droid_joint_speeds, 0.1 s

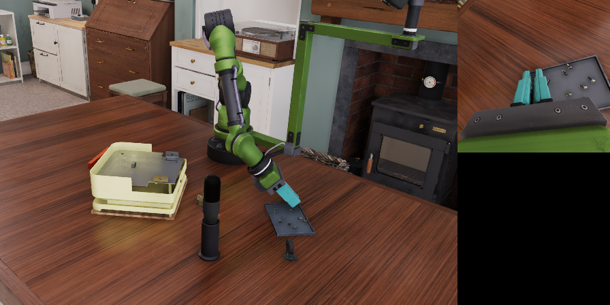R joints -22 37 23 122 42 45 29, 152 345 788, -48 50 -72, 72 69 0, 10. Camera 1057 870 1362, -70 -59 -40, -66 75 5

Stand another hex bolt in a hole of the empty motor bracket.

[0.00, 0.04, 0.00, -0.01, 0.02, -0.03, -0.02, 0.89]
